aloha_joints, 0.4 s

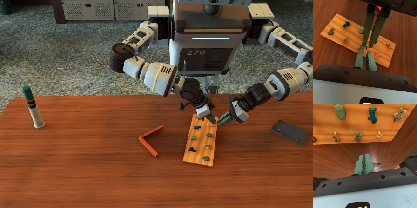R joints 121 32 -106 105 -79 44 -24, 480 -13 92, -1 55 -83, -100 0 1, 6. L joints 109 37 -97 105 -81 43 -31, 481 22 81, 0 -65 -76, -100 0 0, 10. Torso joints 378. Base. Camera 1353 -278 893, -78 1 -63, 2 100 0
[1.910, 0.651, -1.689, 1.838, -1.411, 0.746, -0.543, 0.09, 2.103, 0.558, -1.850, 1.835, -1.381, 0.759, -0.413, 0.06, 0.378, 0.000, 0.000, 0.000]

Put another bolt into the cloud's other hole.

[1.924, 0.751, -1.693, 1.871, -1.365, 0.811, -0.458, 0.09, 2.212, 0.503, -1.905, 1.898, -1.438, 0.871, -0.177, 0.00, 0.378, 0.000, 0.000, 0.000]
